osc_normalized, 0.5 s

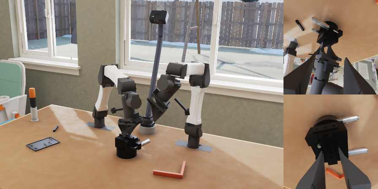R 308 18 109, 4 20 -98, -97 26 1, 34. L 302 177 225, 8 -61 -79, 99 13 0, 64. Camera 1555 667 728, -87 -40 -28, -42 91 2

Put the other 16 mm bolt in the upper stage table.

[0.007, 0.001, 0.163, 0.010, -0.016, -0.003, 0.09, 0.000, 0.000, 0.000, 0.000, 0.000, 0.000, -0.70]
